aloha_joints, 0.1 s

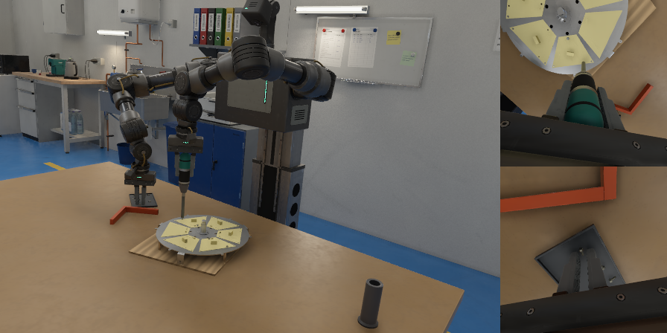R joints 76 35 -117 103 -58 -18 -66, 435 -263 775, 0 0 -100, 66 -75 0, 12. L joints 103 1 -115 99 -64 9 53, 473 18 967, 1 -1 -100, 70 -71 1, 36. Torso joints 788. Base. Camera 1362 953 1353, -77 -58 -26, -61 79 7
[1.800, 0.009, -1.999, 1.733, -1.115, 0.151, 0.924, 0.32, 1.333, 0.613, -2.038, 1.797, -1.015, -0.318, -1.158, 0.11, 0.788, 0.000, 0.000, 0.000]

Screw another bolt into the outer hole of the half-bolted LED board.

[1.802, 0.004, -1.996, 1.734, -1.119, 0.153, 0.930, 0.00, 1.332, 0.612, -2.038, 1.795, -1.014, -0.317, -1.159, 0.11, 0.788, 0.000, 0.000, 0.000]
